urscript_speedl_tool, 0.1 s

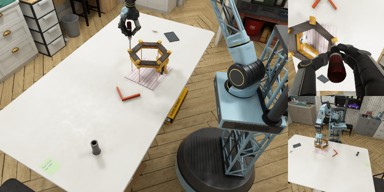R -92 813 1340, -5 100 1, -91 -5 40, 14, tips 0 -23 174, 30 11 175, 0 14 177, -30 95 176. Base. Camera 1154, 0 73 68, 100 0 0

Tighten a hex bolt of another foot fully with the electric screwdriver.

speedl(in_tool([0.001, -0.005, 0.018, 0.00, 0.00, 0.00]), a=5)
rq_move(254)
set_thumb([0.000, 0.000, 0.000])
set_index([0.000, 0.000, 0.000])
set_middle([0.000, 0.000, 0.000])
set_ring([0.000, 0.000, 0.000])
set_base([0.000, 0.000, 0.00])
